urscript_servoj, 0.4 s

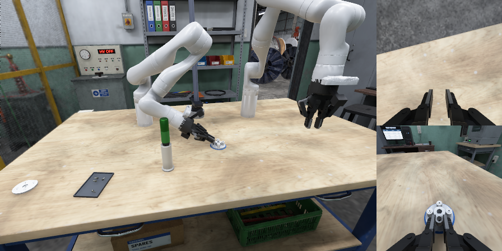R joints 42 67 41 138 -119 99 175, 388 -20 41, 19 83 -53, 97 -23 -1, 13. L joints 22 38 33 84 -21 65 28, 579 300 171, 0 0 -100, -24 -97 0, 24. Camera 1072 -216 415, -91 13 -40, 16 99 -2
servoj([0.7315, 1.1780, 0.7203, 2.4075, -2.0735, 1.7357, 3.0556]) # right
rq_move(216) # right
servoj([0.3917, 0.6600, 0.5728, 1.4638, -0.3743, 1.1272, 0.4852]) # left
rq_move(183) # left

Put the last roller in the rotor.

servoj([0.7420, 1.2120, 0.7236, 2.4012, -2.0976, 1.7607, 3.0595]) # right
rq_move(255) # right
servoj([0.3919, 0.6594, 0.5728, 1.4646, -0.3743, 1.1263, 0.4854]) # left
